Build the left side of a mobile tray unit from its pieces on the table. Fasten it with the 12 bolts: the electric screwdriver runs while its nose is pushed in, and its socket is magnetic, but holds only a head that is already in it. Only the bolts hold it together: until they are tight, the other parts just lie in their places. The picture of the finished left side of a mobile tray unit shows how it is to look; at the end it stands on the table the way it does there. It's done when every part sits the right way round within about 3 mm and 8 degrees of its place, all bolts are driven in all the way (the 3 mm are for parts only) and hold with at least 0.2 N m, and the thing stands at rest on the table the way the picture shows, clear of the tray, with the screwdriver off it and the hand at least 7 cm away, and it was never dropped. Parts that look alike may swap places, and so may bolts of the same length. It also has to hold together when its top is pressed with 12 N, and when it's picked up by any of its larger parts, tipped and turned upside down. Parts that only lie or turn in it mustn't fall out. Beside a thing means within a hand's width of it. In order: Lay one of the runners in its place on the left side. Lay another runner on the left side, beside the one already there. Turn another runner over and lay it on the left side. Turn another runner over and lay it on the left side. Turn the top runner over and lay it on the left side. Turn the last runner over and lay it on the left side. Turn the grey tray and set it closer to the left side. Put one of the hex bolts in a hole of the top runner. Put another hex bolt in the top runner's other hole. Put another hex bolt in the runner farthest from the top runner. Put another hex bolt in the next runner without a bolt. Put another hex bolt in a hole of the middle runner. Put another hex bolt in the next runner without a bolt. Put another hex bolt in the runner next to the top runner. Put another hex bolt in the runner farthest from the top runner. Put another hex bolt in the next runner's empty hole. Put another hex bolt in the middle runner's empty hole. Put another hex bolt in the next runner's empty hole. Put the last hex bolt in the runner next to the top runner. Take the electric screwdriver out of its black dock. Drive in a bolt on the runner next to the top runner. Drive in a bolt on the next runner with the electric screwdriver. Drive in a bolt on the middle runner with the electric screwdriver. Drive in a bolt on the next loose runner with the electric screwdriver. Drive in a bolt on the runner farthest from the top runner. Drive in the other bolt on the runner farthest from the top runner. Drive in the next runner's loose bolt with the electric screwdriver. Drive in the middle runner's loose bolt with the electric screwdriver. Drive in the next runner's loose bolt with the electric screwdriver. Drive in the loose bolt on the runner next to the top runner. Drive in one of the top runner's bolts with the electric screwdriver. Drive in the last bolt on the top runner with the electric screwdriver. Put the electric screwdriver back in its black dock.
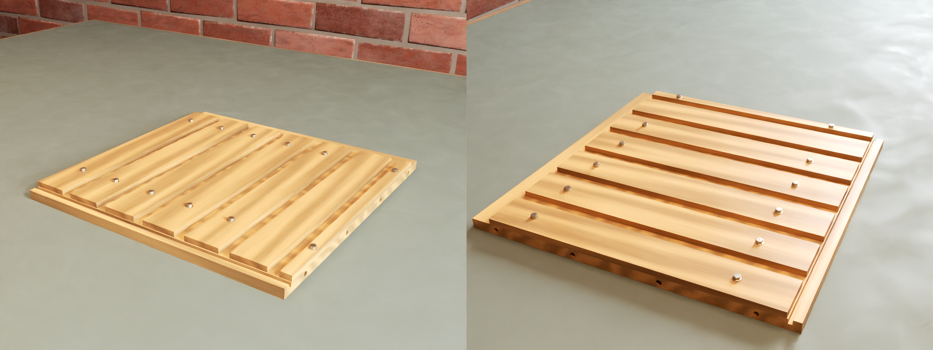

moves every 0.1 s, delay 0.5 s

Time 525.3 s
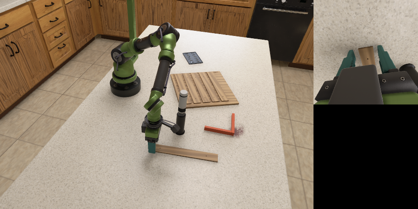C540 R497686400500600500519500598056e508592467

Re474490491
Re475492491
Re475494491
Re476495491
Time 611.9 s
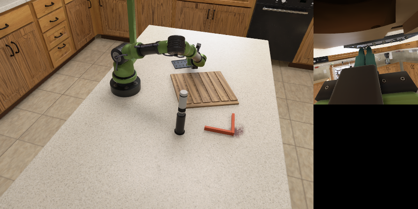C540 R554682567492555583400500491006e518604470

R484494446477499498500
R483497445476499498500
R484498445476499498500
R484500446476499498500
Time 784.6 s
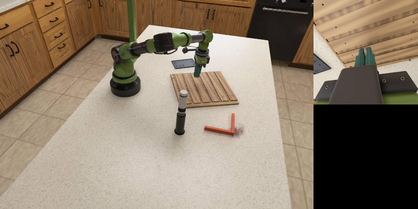C540 R556674509498600500491499400006e503598456

R506507468494521491500
R505510473494518492500
R503510480495513494500
R502510487497508497500
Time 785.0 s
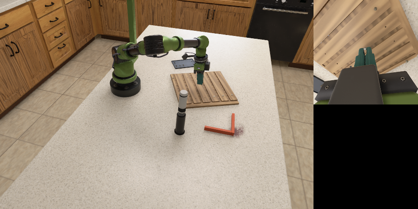C540 R560676494515599492456499410006e494597450

R501508495499504499500
R500506499
hold
R500501501
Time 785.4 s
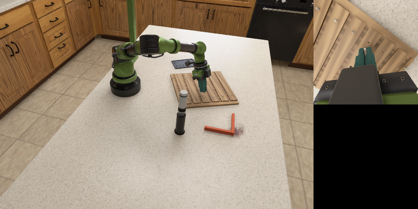C540 R562680482522595480434500425006e492596449

hold
R500500500
hold
hold
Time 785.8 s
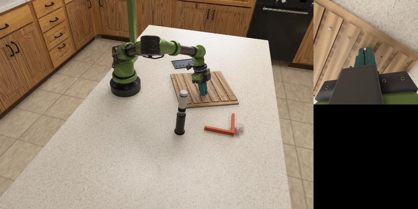C540 R562682481523595478431500427006e493597449

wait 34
R500501500499500498500
R500503501497500496500
R500504501497500497500
R500504501
R500503500
R500503500
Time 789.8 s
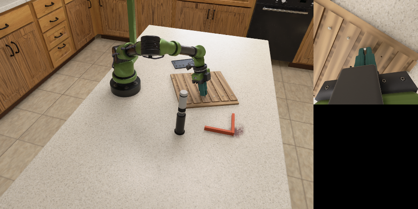C540 R562682481523595478431500427006e493597449

R500502501
hold
hold
R500500500
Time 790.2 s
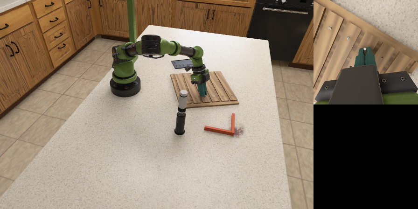C540 R562684481526593475431500427006e494597449

hold
hold
hold
hold
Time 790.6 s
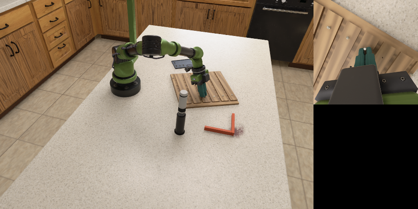C540 R562684481526593475431500427006e494597449

hold
hold
hold
hold
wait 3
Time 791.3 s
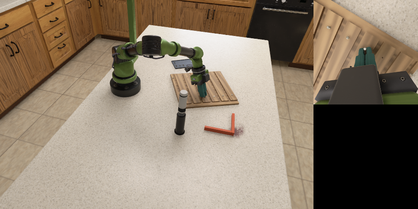C540 R562684481526593475431500427006e494597449

hold
hold
hold
hold
hold
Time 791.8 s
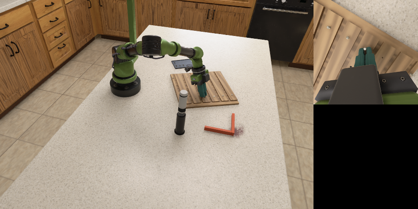C540 R562684481526593475431500427006e494597449

hold
hold
hold
hold
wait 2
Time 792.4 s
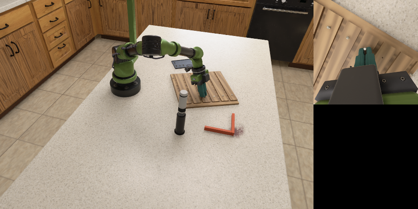C540 R562684481526593475431500427006e494597449

hold
hold
hold
hold
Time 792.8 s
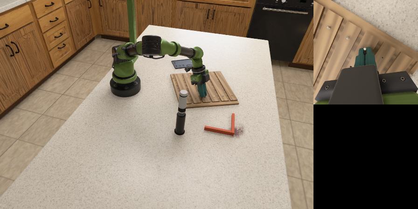C540 R562684481526593475431500427006e494597449

hold
hold
hold
hold
hold
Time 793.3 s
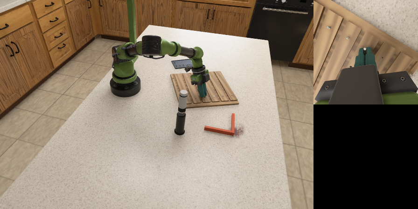C540 R562684481526593475431500427006e494597449

hold
hold
hold
hold
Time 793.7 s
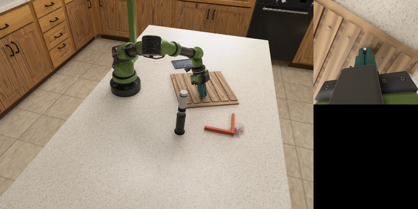C540 R562684481526593475431500427006e494597449

hold
hold
hold
hold
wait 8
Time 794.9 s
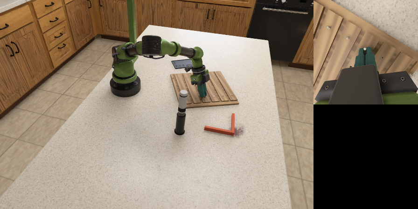C540 R562684481526593475431500427006e494597449

hold
hold
hold
hold
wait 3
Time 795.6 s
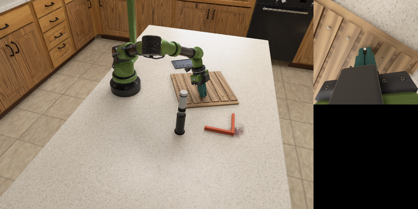C540 R562684481526593475431500427006e494597449

hold
hold
hold
hold
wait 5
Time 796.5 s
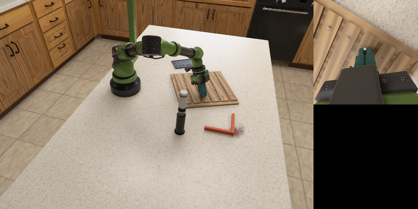C540 R562684481526593475431500427006e494597449

hold
hold
hold
hold
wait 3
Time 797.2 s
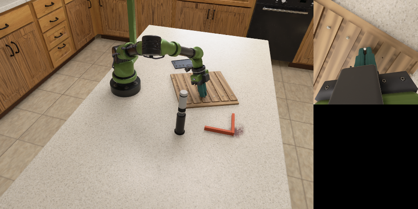C540 R562684481526593475431500427006e494597449

hold
hold
hold
hold
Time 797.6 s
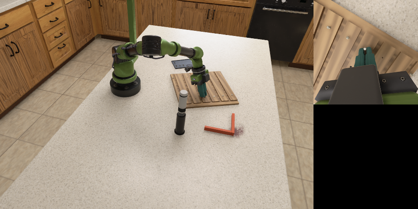C540 R562684481526593475431500427006e494597449

hold
hold
hold
hold
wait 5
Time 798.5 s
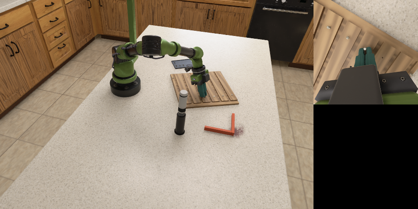C540 R562684481526593475431500427006e494597449

hold
hold
hold
hold
hold
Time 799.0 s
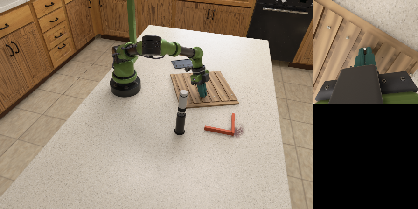C540 R562684481526593475431500427006e494597449

hold
hold
hold
hold
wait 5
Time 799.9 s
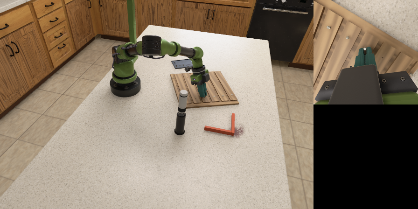C540 R562684481526593475431500427006e494597449

hold
hold
hold
hold
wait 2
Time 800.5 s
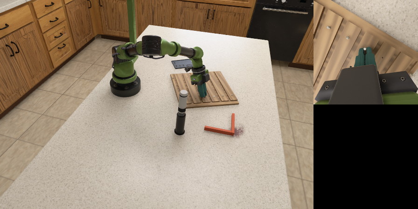C540 R562684481526593475431500427006e494597449

hold
hold
hold
hold
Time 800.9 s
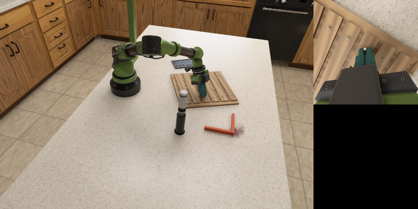C540 R562684481526593475431500427006e494597449

hold
hold
hold
hold
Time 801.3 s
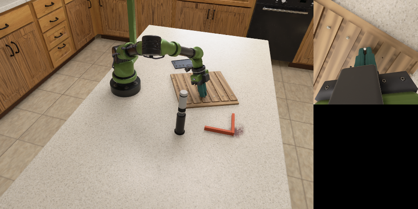C540 R562684481526593475431500427006e494597449

hold
hold
hold
hold
hold
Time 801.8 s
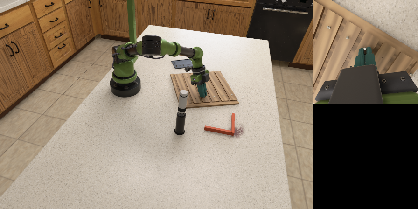C540 R562684481526593475431500427006e494597449

hold
hold
hold
hold
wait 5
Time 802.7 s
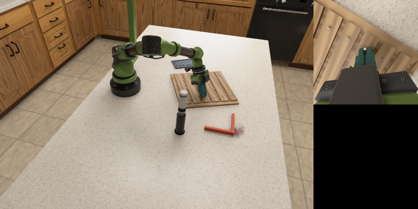C540 R562684481526593475431500427006e494597449

hold
hold
R500500500500500499514
R500500500500500499508e500503498
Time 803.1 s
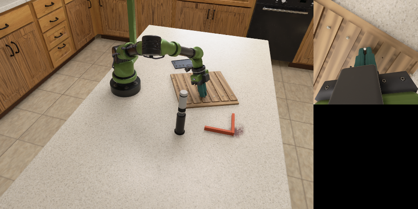C540 R562684481526593475431500427006e494597449

hold
hold
hold
hold
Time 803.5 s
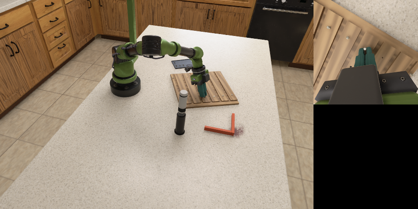C540 R562684481526593475431500427006e494597449

R500499500
R500496500
R500492501500499501500
R499488505501496502500
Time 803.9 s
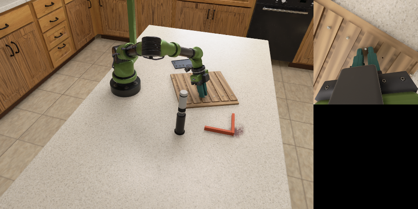C540 R562684481527593475431500427014e494598449

R498487510503493503500
R496488516504488505500
R495489522505483507500
R493492527506478510500e503504499
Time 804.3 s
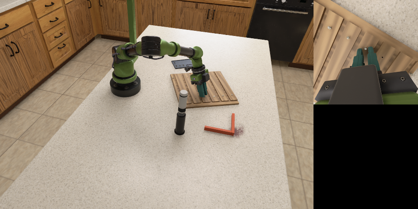C540 R562683482527593475432500427014e493597449

R492495530506476512500
R491496532505475512500
R491496532504475512500
R490497531503475513500e520505512
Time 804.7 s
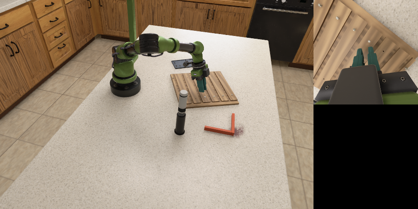C540 R560677488523596485445500416014e492595449

R490498530502475513500
R490498529501475513500
R490498528499475513500
R490498527497476513500e526501528
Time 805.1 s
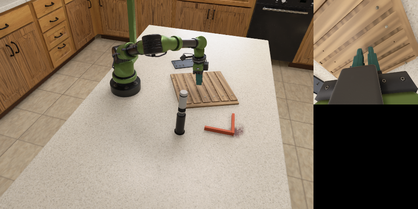C540 R557675501509600498479500402014e497597452

R491498526496476513500
R492500526496475513500
R493500526495475512500
R493499526494475511500
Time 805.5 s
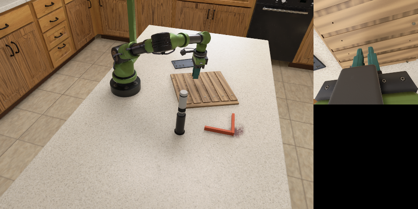C540 R552675514489599498515500401014e507597460

R493499525492475510500e518500544
R493500525491475509500
R493502525491476509500
R494502525490476508500
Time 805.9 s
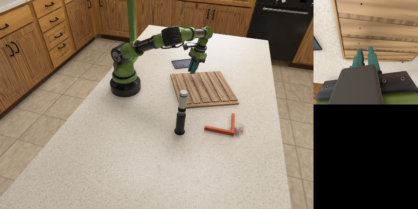C540 R549674525474595485550500413014e517597475

R495502525489475507500
R496501525489475506500
R497502525488475505500e498505550
R498503525488475504500
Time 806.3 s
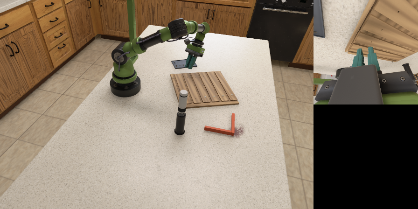C540 R545674536470588463578500437014e523597495

R498504525487475503500
R499505526487475501500
R499506526488476500500
R500507524489478499500
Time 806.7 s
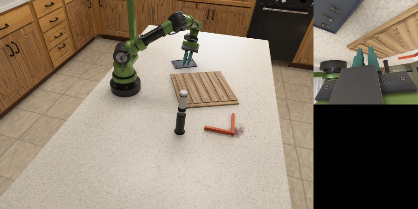C540 R544675547480577439595500469014e524599518

R500509521490481499500
R500511516492485499500
R500510511495490498500e496512514
R500509506
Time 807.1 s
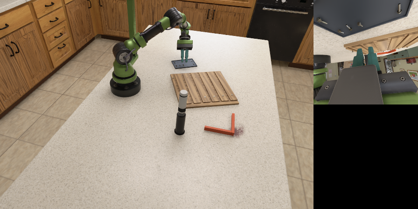C540 R543677558504563423600500505014e518602538

R500507502
hold
hold
hold
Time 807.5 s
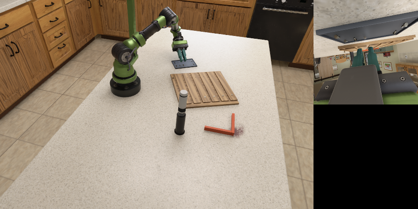C540 R543681565523553419596500527014e514606549

hold
R500500500
hold
hold
